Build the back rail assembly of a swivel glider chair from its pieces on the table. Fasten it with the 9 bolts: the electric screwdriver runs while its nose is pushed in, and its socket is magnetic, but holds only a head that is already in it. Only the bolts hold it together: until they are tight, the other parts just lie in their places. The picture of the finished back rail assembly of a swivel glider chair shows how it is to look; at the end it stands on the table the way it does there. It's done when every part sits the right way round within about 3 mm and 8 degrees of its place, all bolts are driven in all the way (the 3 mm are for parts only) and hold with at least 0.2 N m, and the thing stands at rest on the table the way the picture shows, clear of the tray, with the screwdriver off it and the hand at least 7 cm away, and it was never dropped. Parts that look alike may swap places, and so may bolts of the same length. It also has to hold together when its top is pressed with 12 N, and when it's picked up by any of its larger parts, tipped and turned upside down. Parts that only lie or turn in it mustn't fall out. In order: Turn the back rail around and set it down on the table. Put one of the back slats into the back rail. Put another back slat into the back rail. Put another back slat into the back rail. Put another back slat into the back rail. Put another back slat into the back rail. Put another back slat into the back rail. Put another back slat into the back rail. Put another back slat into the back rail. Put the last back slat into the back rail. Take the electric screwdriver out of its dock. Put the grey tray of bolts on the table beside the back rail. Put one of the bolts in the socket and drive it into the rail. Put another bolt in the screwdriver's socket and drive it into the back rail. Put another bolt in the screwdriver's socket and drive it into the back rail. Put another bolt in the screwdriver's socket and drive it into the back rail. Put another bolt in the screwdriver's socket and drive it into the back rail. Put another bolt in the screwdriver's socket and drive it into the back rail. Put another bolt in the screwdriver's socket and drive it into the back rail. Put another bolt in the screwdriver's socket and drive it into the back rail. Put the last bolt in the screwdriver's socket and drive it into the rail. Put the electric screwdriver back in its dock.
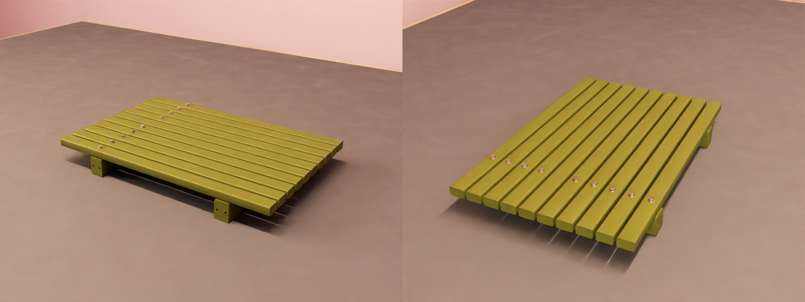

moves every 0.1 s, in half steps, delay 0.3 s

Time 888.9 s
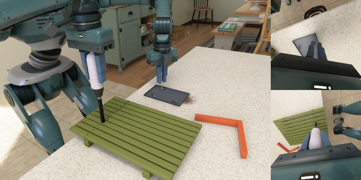C529 R472557366501600500418501557033e408518329 L522593429500600500592500539012e527521502

L506504490500502500500
L506504490500502500500
L503502489500502500500
L505502488500502500500
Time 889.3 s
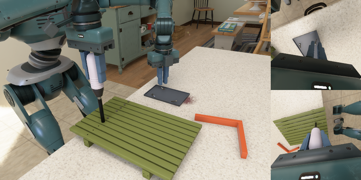C529 R472557366501600500418501557033e408518329 L523593427500600500593500538012e527521499

L505502488500502500500
L505504488500502500500
L505506493500502500500
L502508496
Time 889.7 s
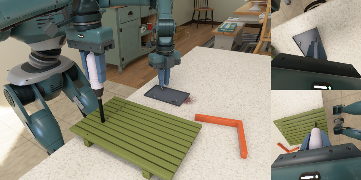C529 R472557366501600500418501557033e408518329 L524594424500600500593500536012e527522497

L499512498
L499512498
L500512500
L498512501
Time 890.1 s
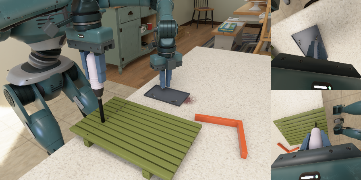C529 R472557366501600500418501557033e408518329 L525595423499600500594501535012e527522495

L498510501
L500510500
L500510500
L500508500
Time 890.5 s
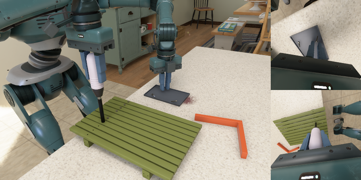C529 R472557366501600500418501557033e408518329 L525598423500600500594500535012e527524495

L500506500
L502508499
L500500500
hold
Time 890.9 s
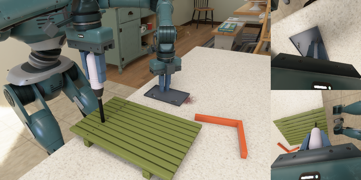C529 R472557366501600500418501557033e408518329 L524599423500600500594500535012e527524495

hold
hold
hold
hold
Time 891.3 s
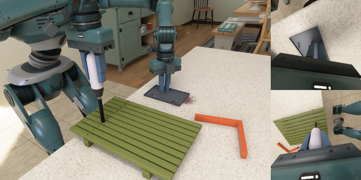C529 R472557366501600500418501557033e408518329 L524599423500600500594500535012e527524495

L502500499500500500488
hold
hold
hold
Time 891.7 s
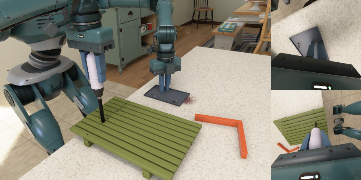C529 R472557366501600500418501557033e408518329 L524599423500600500594500535012e527524495

hold
hold
L500502500
hold
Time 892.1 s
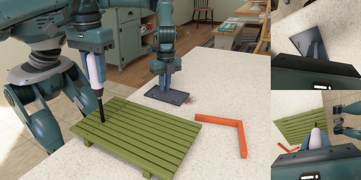C529 R472557366501600500418501557033e408518329 L525599423500600500594500535012e527524495

L496502498
L491500496
L487500494
L490500494
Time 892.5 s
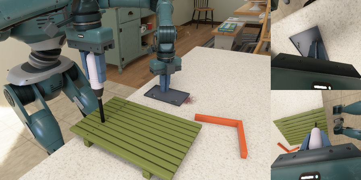C529 R472557366501600500418501557033e408518329 L524599423500600500594500535006e527524495

L493500495
L496500498
L498500501500500500515
L500500500500500500504
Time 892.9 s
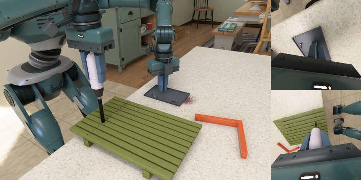C529 R472557366501600500418501557033e408518329 L522599422500600500594500535006e527525494

L502494499
L501482497
L495472515
L485470546
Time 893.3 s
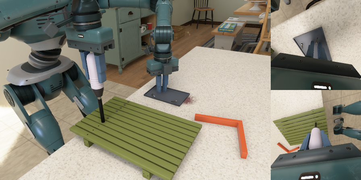C529 R472557366501600500418501557033e408518329 L522599422500600500594500535010e527525494

L482478549
L491492524
hold
hold
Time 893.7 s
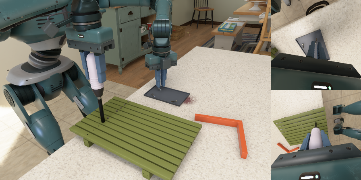C529 R472557366501600500418501557033e408518329 L520594426500600500594500535010e527522499

L500500500
hold
hold
hold
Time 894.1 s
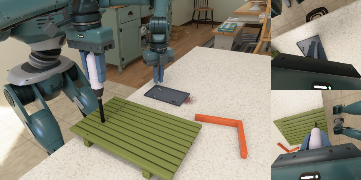C529 R472557366501600500418501557033e408518329 L519593429500600500594500535010e527521502

hold
hold
hold
hold
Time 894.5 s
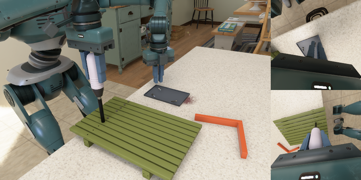C529 R472557366501600500418501557033e408518329 L519593429500600500594500535010e527521502

hold
hold
hold
hold
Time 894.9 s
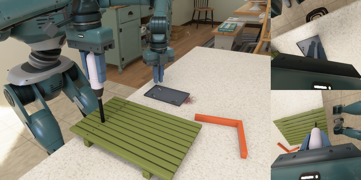C529 R472557366501600500418501557033e408518329 L519593429500600500594500535010e527521502

hold
hold
hold
hold
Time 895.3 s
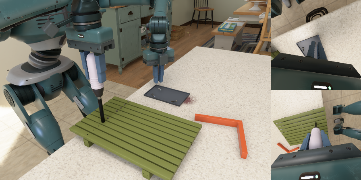C529 R472557366501600500418501557033e408518329 L519593429500600500594500535010e527521502

hold
hold
hold
hold
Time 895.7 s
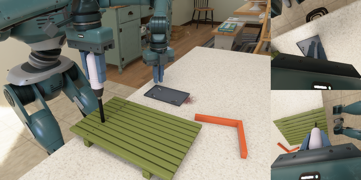C529 R472557366501600500418501557033e408518329 L519593429500600500594500535010e527521502

hold
hold
hold
hold
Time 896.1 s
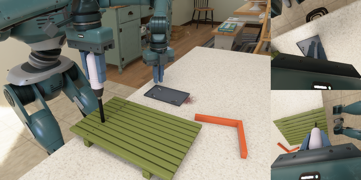C529 R472557366501600500418501557033e408518329 L519593429500600500594500535010e527521502

hold
hold
hold
hold
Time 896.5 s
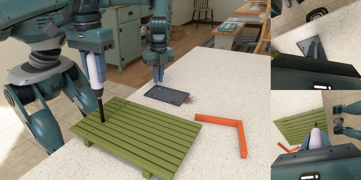C529 R472557366501600500418501557033e408518329 L519593429500600500594500535010e527521502

hold
hold
hold
hold
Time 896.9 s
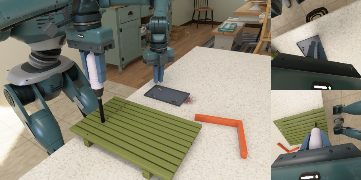C529 R472557366501600500418501557033e408518329 L519593429500600500594500535010e527521502

hold
L501502497
L503504494
L504506491
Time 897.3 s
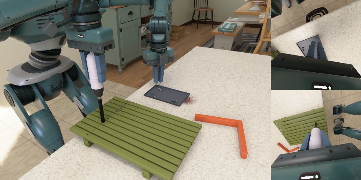C529 R472557366501600500418501557033e408518329 L519593429500600500594500535010e527521502

L504508491
L504508491
L502508492
L501508495
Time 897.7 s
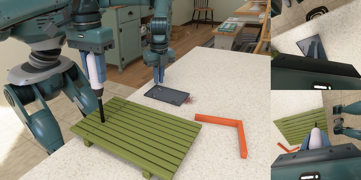C529 R472557366501600500418501557033e408518329 L519593428500600500594500535010e527522501

L501510497
L500512500
L500512500
L502512499
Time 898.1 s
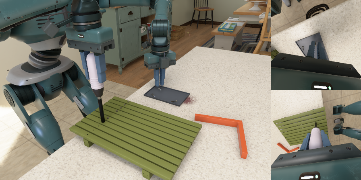C529 R472557366501600500418501557033e408518329 L520595427500600500594500535010e527523499

L502512499
L500510500
L500508500
L500508500
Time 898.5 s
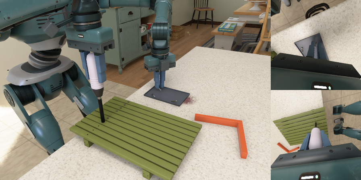C529 R472557366501600500418501557033e408518329 L520597427500600500594500535010e527524499

L500508500
L500508500
L500500500
hold
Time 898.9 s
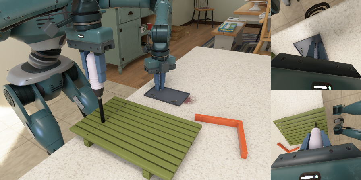C529 R472557366501600500418501557033e408518329 L520599427500600500594500535010e527525499

hold
hold
hold
hold
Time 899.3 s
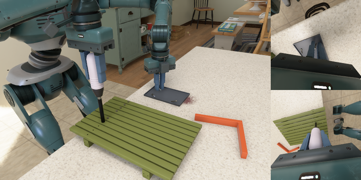C529 R472557366501600500418501557033e408518329 L520599427500600500594500535010e527525499

L502500499500500500490
hold
hold
hold
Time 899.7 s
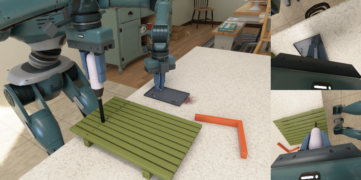C529 R472557366501600500418501557033e408518329 L520599427500600500594500535010e527525499

L500494500
L500484500
L502468499
L502450499
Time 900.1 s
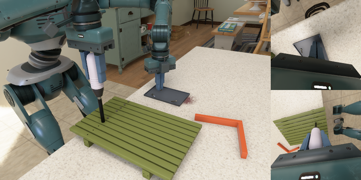C529 R472557366501600500418501557033e408518329 L520599427500600500594500535002e527525499

L502452499
L500476500
hold
hold
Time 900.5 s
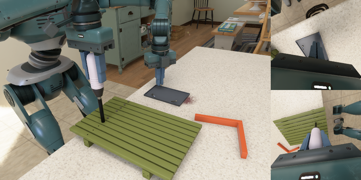C529 R472557366501600500418501557033e408518329 L520592427500600500594500535002e527522500

hold
hold
hold
hold
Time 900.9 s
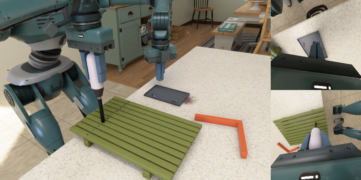C529 R472557366501600500418501557033e408518329 L520589427500600500594500535002e527520500

hold
hold
hold
hold
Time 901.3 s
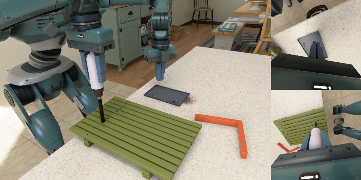C529 R472557366501600500418501557033e408518329 L520589427500600500594500535002e527520500

hold
hold
hold
hold
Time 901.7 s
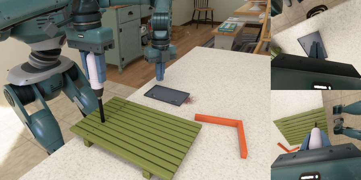C529 R472557366501600500418501557033e408518329 L520589427500600500594500535002e527520500

hold
hold
hold
hold
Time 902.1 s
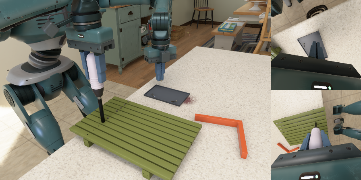C529 R472557366501600500418501557033e408518329 L520589427500600500594500535002e527520500

hold
hold
hold
hold
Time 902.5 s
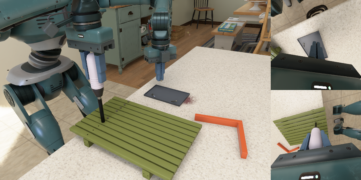C529 R472557366501600500418501557033e408518329 L520589427500600500594500535002e527520500

hold
hold
hold
hold
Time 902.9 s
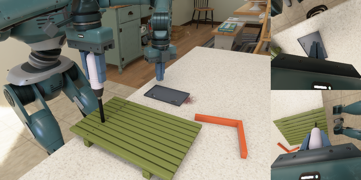C529 R472557366501600500418501557033e408518329 L520589427500600500594500535002e527520500

hold
hold
hold
hold
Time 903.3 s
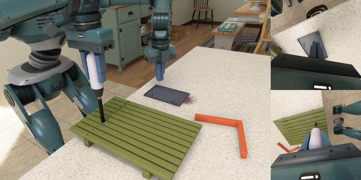C529 R472557366501600500418501557033e408518329 L520589427500600500594500535002e527520500

hold
hold
hold
hold
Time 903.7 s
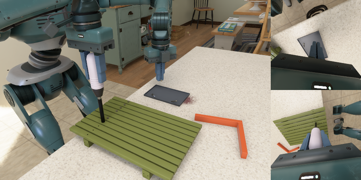C529 R472557366501600500418501557033e408518329 L520589427500600500594500535002e527520500

hold
hold
hold
hold
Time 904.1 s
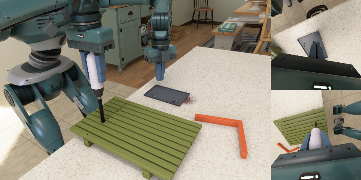C529 R472557366501600500418501557033e408518329 L520589427500600500594500535002e527520500

hold
hold
hold
hold
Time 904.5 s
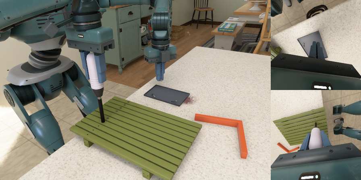C529 R472557366501600500418501557033e408518329 L520589427500600500594500535002e527520500

hold
hold
hold
hold
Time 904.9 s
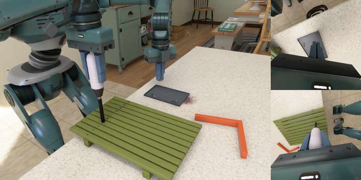C529 R472557366501600500418501557033e408518329 L520589427500600500594500535002e527520500

hold
hold
hold
hold
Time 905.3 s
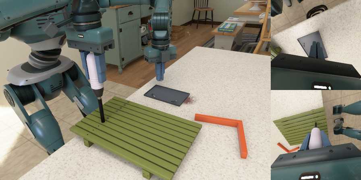C529 R472557366501600500418501557033e408518329 L520589427500600500594500535002e527520500

hold
hold
hold
L501500497
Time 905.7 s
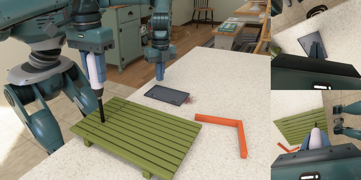C529 R472557366501600500418501557033e408518329 L520589427500600500594500535002e527520500

R500506500 L497500490493506504500
R500504500 L492498482484512509500
R500500500 L484498472474520515500
R500498500 L478494462464528521500
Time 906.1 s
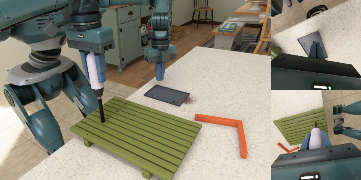C529 R472557366501600500418501557033e408518329 L520589426500600500594500535002e527520500

R500498500 L475492452455532521500
R500496500 L476490449450532522500
R500496500 L475490448446532519500
R500494500 L477488451443530517500
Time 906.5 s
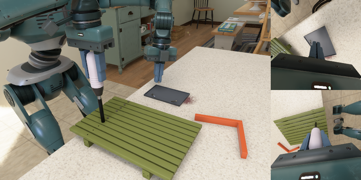C529 R472556366501600500418501557033e408518329 L517588420487598482597516518002e527524504

R500492500 L475484452441528513500
R500488500 L477484451440526511500
R500480500 L477484451440524509500
R500472500e500474500 L478482453438522505500
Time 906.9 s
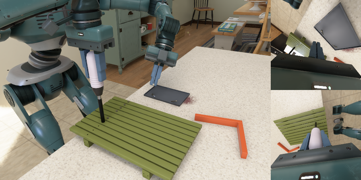C529 R472556366501600500418501557033e408518329 L511586409466581451594530485002e525532510

R505460504e505458504 L477482456436518504500
R516450512e515448510 L477482456436514504500
R534450524e537450520 L478482457446510503500
R553452537 L478480457457506501500
